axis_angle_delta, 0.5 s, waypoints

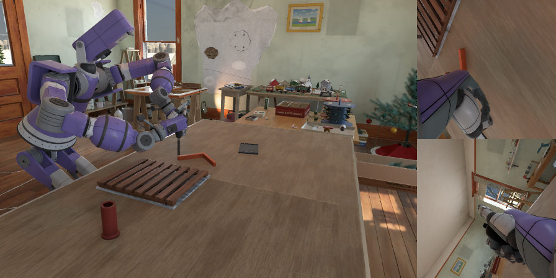R 591 -136 1010, -7 94 33, 99 3 11, 0, tips 67 95 79, 21 34 77, 5 29 63, -11 28 59. L 545 121 845, 53 64 -56, -29 75 59, 0, tips 18 -40 106, 19 -52 108, 6 -45 62, -10 -44 55. Base. Camera 903 -1244 1237, -17 94 -29, 98 18 2

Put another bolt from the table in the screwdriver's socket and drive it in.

right position: 0.0 0.0 0.0; rotation: -0.99 -0.14 -0.04 0.2; thumb: -0.3 0.1 0.0; index: 0.0 0.0 -0.4; middle: 0.0 0.2 -0.2; ring: 0.0 0.1 -0.1
left position: -0.3 0.4 0.3; rotation: 0.54 0.12 -0.83 7.0; thumb: 0.3 -1.6 -1.0; index: 0.4 1.5 -1.1; middle: 0.0 0.1 0.1; ring: 0.0 0.0 0.0
base: 0.0 0.0 0.0
